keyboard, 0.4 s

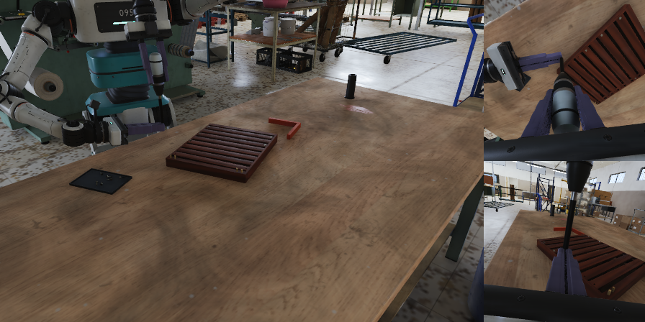R -266 461 1097, 86 12 49, 49 0 -87, 1. L -255 302 1096, 17 94 -29, 87 0 50, 37. Base. Camera 559, 0 47 88, 100 0 0

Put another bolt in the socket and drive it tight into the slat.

R> x1 L> a1 r6 x37
